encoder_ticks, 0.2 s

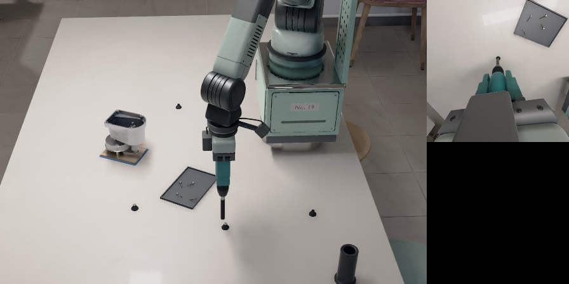R joints -71 41 -11 104 13 36 52, 224 400 165, 0 0 -100, 0 -100 0, 35. Camera 282 1589 1091, -3 -82 -57, -100 4 -1
1241,2519,1919,3233,2196,2453,2637,35

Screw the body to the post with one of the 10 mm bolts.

1241,2521,1921,3236,2198,2447,2636,0
